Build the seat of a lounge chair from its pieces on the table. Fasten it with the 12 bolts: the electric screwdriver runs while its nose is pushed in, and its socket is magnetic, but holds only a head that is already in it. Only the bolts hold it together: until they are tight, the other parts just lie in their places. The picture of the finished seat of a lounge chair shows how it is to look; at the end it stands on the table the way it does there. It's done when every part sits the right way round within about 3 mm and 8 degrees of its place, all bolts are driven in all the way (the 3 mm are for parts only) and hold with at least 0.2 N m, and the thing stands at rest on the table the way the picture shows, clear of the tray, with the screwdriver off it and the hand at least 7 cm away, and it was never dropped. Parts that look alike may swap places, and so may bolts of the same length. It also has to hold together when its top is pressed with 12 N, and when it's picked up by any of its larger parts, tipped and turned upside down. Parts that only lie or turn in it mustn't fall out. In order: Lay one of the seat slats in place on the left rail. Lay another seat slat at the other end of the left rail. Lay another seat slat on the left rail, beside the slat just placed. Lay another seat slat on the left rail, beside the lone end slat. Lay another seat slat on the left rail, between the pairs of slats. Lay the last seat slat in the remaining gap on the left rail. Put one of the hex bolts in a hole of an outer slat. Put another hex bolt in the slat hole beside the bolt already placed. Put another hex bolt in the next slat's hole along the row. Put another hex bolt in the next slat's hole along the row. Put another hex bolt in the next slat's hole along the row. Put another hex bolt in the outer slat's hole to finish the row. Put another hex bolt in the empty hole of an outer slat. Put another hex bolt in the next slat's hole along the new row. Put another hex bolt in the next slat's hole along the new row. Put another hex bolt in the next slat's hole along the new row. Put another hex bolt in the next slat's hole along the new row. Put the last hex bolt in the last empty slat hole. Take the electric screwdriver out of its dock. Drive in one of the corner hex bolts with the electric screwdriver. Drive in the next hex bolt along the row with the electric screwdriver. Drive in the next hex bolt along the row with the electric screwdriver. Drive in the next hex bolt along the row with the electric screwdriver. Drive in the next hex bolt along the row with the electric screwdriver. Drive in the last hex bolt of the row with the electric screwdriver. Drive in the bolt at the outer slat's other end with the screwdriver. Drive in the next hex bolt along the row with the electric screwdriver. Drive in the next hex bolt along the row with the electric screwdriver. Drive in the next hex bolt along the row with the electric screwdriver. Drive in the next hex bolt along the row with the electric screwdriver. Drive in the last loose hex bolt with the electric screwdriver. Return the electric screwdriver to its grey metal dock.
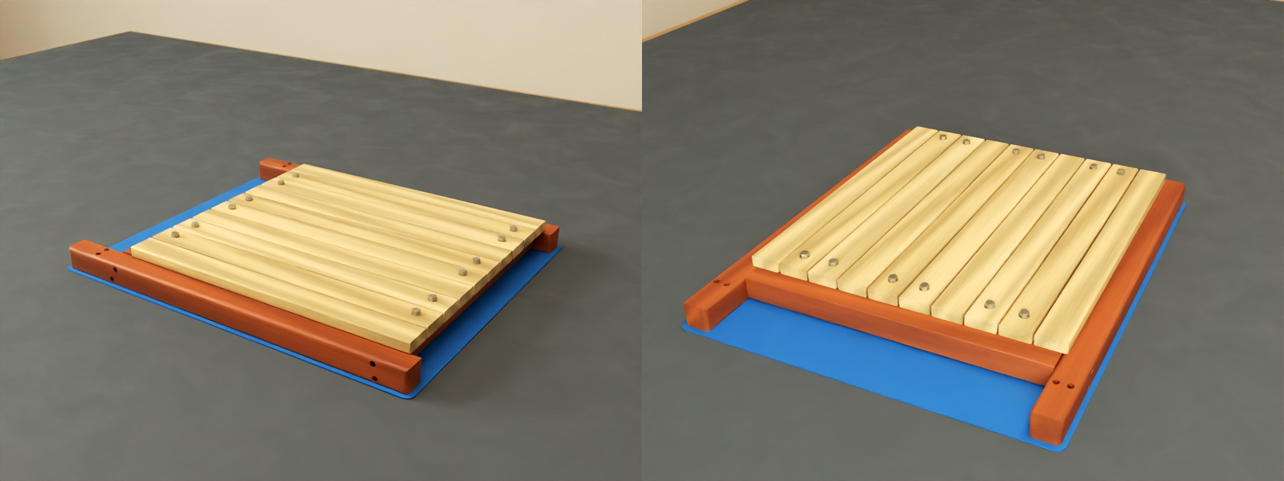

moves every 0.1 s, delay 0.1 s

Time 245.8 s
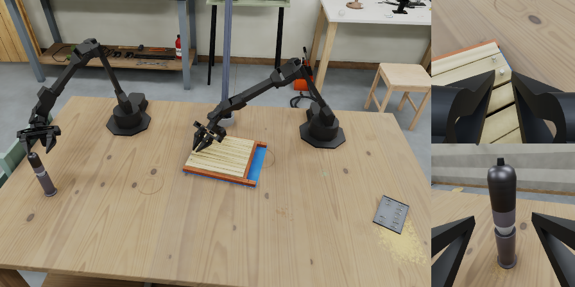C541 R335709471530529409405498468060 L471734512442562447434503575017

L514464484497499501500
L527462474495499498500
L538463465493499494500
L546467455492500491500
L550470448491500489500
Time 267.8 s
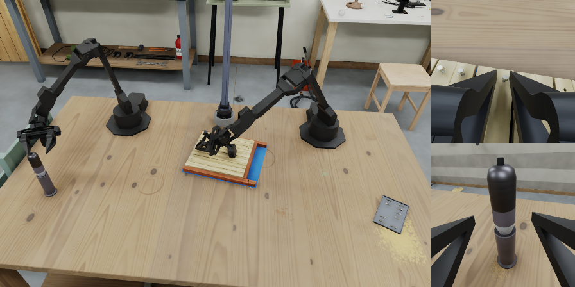C541 R335709471530529409405498468060 L474739519425564519525501597017

L507472495499499503500
L506468494
L505470494
hold
L500477496
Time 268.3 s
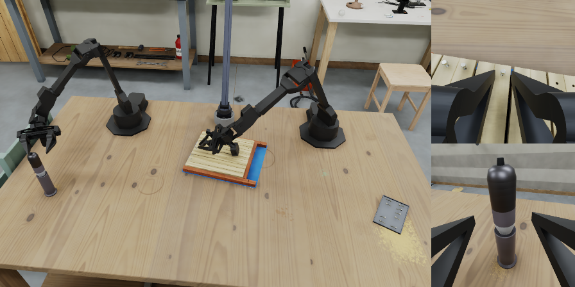C541 R335709471530529409405498468060 L477736518426564519525501597017

hold
hold
hold
hold
hold
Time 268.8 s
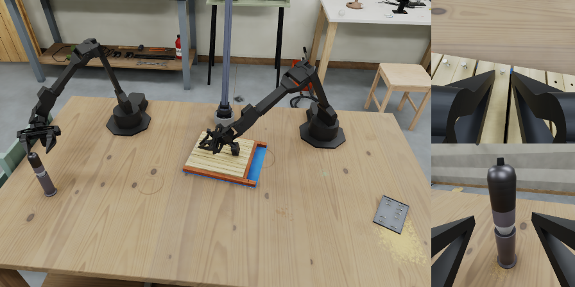C541 R335709471530529409405498468060 L477736518426564519525501597017

hold
hold
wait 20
L498478496
L499476496
L501473496
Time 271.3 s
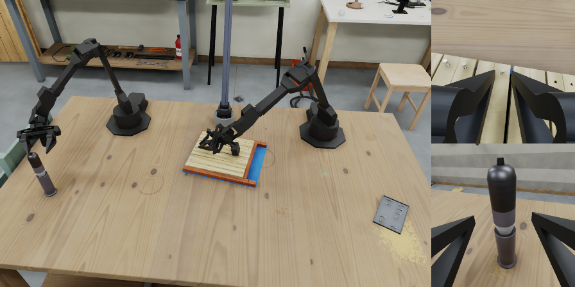C541 R335709471530529409405498468060 L477736518426564519525501597017

L510469494498499503500
L520465492497498502500
L535462486494498501500
L547462480491498500500
L557466474488499498500
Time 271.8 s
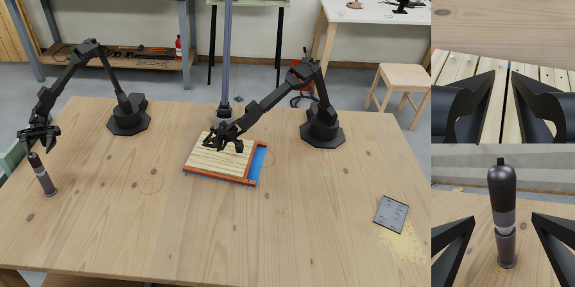C541 R335709471530529409405498468060 L483732518427566517525502597017

L563471470486499497500
L565476468485500496500
L566479466484500496496
L565481464483501495500
L565483462482501494500
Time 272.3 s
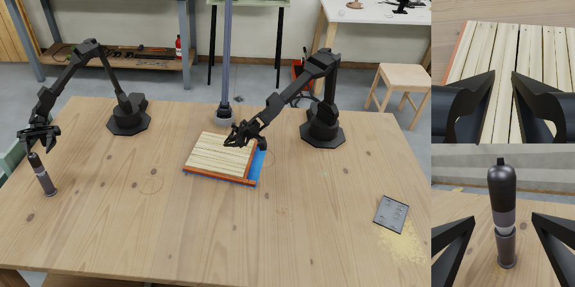C541 R335709471530529409405498468060 L509725506432573505526518595013

L565486461482501492500
L566489460482501491500
L565491460482501490500
L564492460483501489500
L565493461484501487500
